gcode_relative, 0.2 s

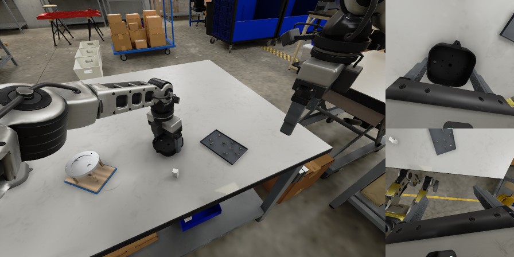R 350 -301 1006, 0 0 -100, 50 -87 0, 110. L 547 -17 781, -1 0 -100, -76 -65 1, 94. Base. Head -12 42. Camera 122 -18 1223, 73 -16 -67, -21 -98 0

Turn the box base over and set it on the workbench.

T2 G91 G1 X-0.2 Y-0.4 Z-1.0 A0.0 B0.0 C0.0 S84.0
